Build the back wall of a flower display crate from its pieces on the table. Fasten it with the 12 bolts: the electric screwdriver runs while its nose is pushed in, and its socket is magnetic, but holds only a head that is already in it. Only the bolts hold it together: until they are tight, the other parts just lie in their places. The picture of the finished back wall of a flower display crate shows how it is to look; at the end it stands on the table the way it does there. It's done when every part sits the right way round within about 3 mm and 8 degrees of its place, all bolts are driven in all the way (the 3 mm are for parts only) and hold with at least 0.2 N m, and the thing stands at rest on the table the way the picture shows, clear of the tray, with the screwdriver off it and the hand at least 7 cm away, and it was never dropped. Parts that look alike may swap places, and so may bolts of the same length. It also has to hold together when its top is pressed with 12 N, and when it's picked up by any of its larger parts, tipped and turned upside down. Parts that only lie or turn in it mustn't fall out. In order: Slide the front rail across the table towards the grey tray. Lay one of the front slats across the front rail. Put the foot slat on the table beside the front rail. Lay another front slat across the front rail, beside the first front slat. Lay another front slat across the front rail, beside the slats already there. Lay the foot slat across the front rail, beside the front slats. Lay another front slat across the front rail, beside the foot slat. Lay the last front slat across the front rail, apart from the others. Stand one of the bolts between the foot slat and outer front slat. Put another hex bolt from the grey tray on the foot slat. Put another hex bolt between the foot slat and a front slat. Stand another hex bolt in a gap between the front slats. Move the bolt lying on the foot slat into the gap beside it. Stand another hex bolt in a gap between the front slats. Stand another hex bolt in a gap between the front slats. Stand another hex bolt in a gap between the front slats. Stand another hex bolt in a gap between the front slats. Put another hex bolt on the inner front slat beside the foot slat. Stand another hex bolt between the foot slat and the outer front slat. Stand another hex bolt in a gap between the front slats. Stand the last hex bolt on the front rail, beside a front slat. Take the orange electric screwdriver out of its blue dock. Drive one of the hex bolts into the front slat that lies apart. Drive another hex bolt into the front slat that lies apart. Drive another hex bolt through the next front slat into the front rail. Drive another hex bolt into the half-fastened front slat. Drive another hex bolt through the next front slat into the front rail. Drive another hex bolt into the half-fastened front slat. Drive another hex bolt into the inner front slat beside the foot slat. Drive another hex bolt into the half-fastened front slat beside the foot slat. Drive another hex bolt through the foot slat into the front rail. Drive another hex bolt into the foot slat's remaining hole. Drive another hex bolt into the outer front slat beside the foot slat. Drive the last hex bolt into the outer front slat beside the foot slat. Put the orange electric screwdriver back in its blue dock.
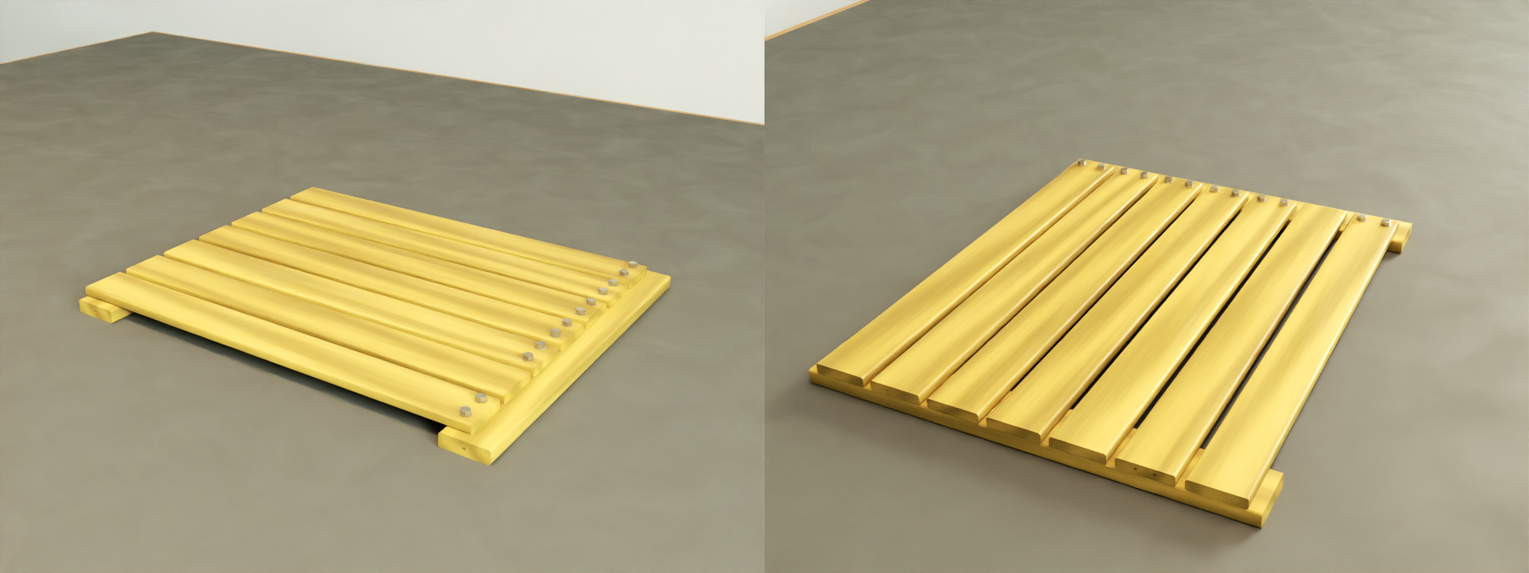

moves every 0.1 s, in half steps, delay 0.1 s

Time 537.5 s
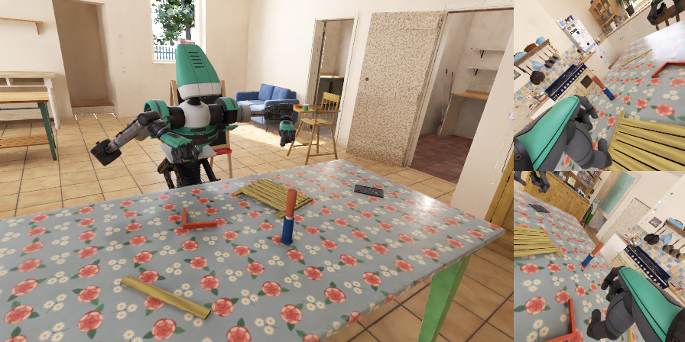C522 R430599506524597491590475464024t516520607i516574608m507544574r490540566l478539560e334606548 L529599573499596473502527596025t516481606i517426607m506457574r490460566l479461560e530580690

B483453425
B484455430
B486459436
B488465445
B491472456
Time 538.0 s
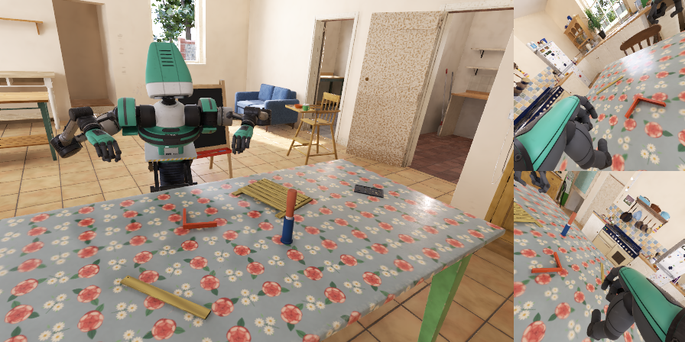C522 R364598499521597485577474442024t516520607i516574608m507544574r490540566l478539560e283606565 L477598538492596475527526593025t516481606i517426607m506457574r490460566l479461560e510580651

B494479468
B496488482
B500495492
B505496490
B512492480
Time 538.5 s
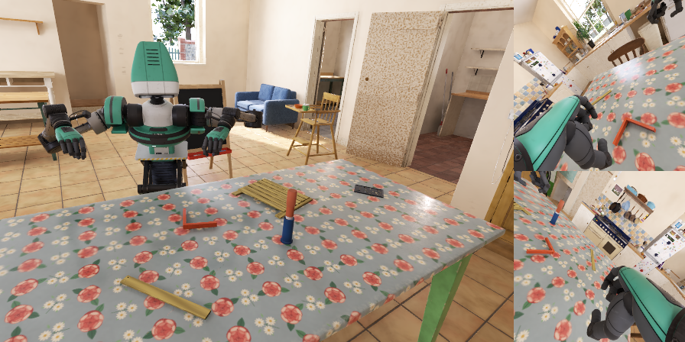C522 R338598502519597483571474434024t516520607i516574608m507544574r490540566l478539560e265606575 L455598529490596475537527589025t516481606i517426607m506457574r490460566l479461560e499580637

B518487469
B523483459
B528479450
B532475442
B535473436
